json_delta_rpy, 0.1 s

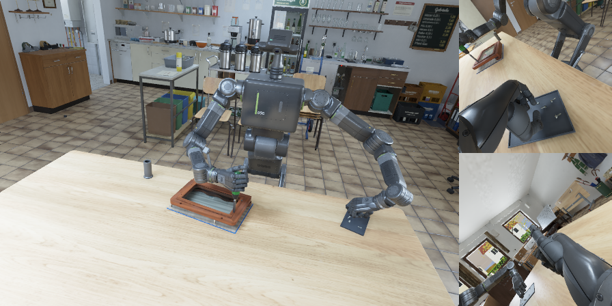R 470 -7 225, -37 93 8, 92 35 18, 0, tips 65 95 80, 22 43 73, 5 39 70, -12 37 69, -27 38 71. L 321 455 25, -20 2 -98, 20 98 -2, 4, tips 17 -33 106, 18 -61 108, 7 -43 74, -10 -41 66, -21 -39 59. Base. Camera 1392 79 779, -87 -17 -45, -23 97 7

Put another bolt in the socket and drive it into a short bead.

{"right": {"index": {"index_x": -0.2, "index_y": -1.1, "index_z": -1.6}, "middle": {"middle_x": 0.7, "middle_y": -0.9, "middle_z": -1.2}, "ring": {"ring_x": 0.4, "ring_y": -1.2, "ring_z": -0.3}, "little": {"little_x": 0.3, "little_y": -1.3, "little_z": -1.0}}}
